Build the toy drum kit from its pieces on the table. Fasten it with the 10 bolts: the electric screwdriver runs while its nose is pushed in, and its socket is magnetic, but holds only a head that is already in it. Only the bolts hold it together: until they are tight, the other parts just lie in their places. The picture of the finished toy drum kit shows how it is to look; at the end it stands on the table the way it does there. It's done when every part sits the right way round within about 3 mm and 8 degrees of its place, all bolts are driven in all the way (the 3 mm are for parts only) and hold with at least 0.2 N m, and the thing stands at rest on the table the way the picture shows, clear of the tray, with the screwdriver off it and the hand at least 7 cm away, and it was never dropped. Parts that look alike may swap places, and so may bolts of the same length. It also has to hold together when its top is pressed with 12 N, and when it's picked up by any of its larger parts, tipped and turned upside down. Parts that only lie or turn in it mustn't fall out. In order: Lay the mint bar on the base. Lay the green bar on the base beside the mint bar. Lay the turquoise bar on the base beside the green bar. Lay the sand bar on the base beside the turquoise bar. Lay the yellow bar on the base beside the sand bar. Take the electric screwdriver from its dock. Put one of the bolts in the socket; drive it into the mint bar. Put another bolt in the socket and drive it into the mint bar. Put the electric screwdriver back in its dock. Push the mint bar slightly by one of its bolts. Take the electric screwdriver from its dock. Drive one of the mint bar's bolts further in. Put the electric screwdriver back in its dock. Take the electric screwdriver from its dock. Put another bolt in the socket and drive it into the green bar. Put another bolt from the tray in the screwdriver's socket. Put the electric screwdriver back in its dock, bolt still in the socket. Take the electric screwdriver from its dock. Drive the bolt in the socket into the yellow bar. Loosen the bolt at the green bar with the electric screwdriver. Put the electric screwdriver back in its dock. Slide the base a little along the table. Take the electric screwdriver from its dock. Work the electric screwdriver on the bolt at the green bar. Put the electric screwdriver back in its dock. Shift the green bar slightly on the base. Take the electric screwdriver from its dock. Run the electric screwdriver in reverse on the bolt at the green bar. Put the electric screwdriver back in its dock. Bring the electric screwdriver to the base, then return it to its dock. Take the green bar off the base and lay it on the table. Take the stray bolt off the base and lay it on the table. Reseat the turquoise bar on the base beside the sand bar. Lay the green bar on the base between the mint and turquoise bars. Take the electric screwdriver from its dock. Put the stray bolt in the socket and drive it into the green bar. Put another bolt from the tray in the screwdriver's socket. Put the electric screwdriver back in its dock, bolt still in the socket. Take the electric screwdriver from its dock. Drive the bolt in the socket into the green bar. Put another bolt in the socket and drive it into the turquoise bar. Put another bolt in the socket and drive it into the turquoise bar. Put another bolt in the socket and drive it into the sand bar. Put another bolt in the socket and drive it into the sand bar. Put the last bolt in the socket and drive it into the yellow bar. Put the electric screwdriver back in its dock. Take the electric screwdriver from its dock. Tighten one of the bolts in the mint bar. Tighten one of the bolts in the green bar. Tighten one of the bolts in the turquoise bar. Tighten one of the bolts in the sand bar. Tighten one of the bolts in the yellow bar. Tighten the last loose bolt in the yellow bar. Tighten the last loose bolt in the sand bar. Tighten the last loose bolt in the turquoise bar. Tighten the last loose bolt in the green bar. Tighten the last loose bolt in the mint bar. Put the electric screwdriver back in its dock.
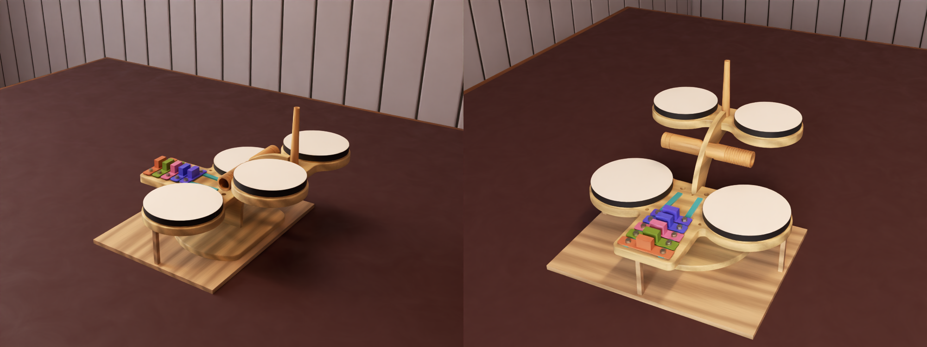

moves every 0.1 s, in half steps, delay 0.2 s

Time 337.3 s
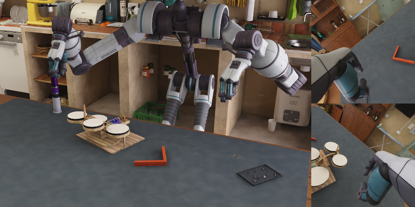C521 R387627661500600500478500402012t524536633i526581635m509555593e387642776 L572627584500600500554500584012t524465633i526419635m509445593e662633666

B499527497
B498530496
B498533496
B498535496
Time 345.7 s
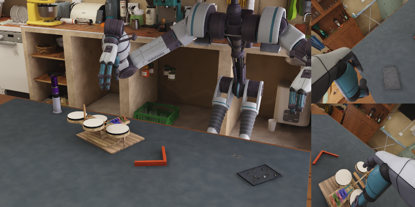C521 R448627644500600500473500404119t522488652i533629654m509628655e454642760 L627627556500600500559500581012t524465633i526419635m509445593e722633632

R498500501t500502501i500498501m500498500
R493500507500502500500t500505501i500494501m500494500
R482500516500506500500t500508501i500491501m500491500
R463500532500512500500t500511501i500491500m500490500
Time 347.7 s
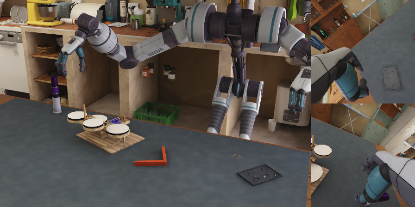C521 R391628694500600499421500439076t521510653i534606655m509606654e457637793 L627627556500600500559500581012t524465633i526419635m509445593e722633632

R424494564501526502500
R426498563501524502500
R429502556501522502500
R436510549501520502500
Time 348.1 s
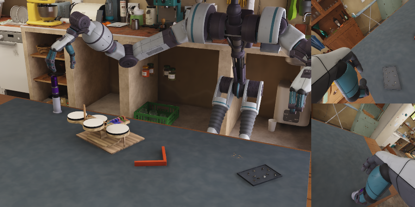C521 R376627707501600500411500453076t521510653i534606655m509606654e456635796 L627627556500600500559500581012t524465633i526419635m509445593e722633632

R449520539501518502500
R466522526501512502500
R482518513501506502500
hold
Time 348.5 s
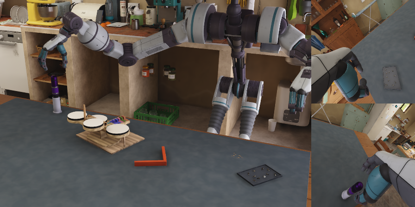C521 R365630716501600500406500465076t521510653i534606655m509606654e456634797 L627627556500600500559500581012t524465633i526419635m509445593e722633632

R500504500
hold
hold
R500500500
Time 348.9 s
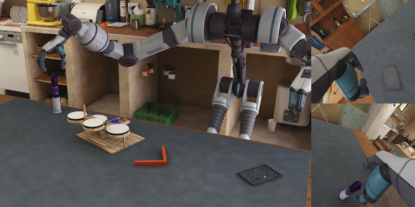C521 R364631716500600500406500466076t521510653i534606655m509606654e456634797 L627627556500600500559500581012t524465633i526419635m509445593e722633632

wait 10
R500504500t500503500i500497500m500497500
R498510501t500505500i500496500m500495500
R497524502i500495500
R495542503t500501500i500499500m500499500
R497554502t500504500i500498500m500498500
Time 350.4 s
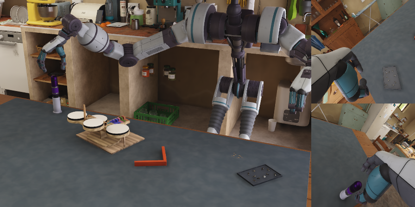C521 R364633716500600500406500465068t522514653i534602655m509602654e457636797 L627627556500600500559500581012t524465633i526419635m509445593e722633632

R498558501t500505500i500498500
R498560501m500498500
R497564502t500499500
R497568502
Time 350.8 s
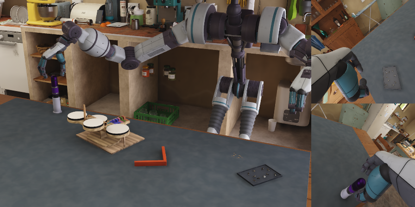C521 R363643717500600500406500466063t522517653i534600655m509601655e460642798 L627627556500600500559500581012t524465633i526419635m509445593e722633632

R498568501
R502562499
R503550498
R501536497
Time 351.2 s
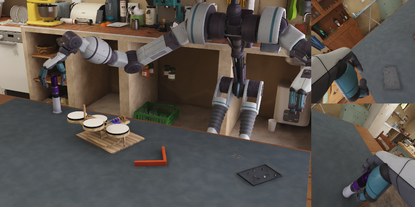C521 R363657717500600500406500465064t521516653i534600655m508600655e465648798 L627627556500600500559500581012t524465633i526419635m509445593e722633632

R499528498
R499518498
R500512500
hold
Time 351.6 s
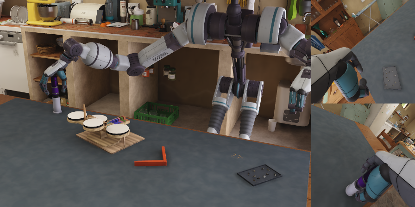C521 R363665717500600500406500466064t521516653i534600655m508600655e467650798 L627627556500600500559500581012t524465633i526419635m509445593e722633632

hold
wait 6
R500502500
R501504502
R501506502
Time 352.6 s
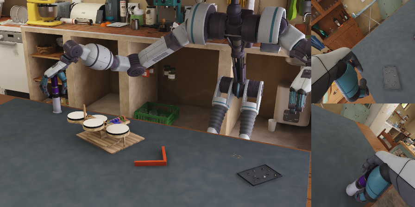C521 R363666717500600500406500465064t521516653i534600655m508600655e467651798 L627627556500600500559500581012t524465633i526419635m509445593e722633632

hold
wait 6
R498502501t500503500i500496500m501496500
Rt500505500i500495500m501495500
Rt500508500i500495500m500495500
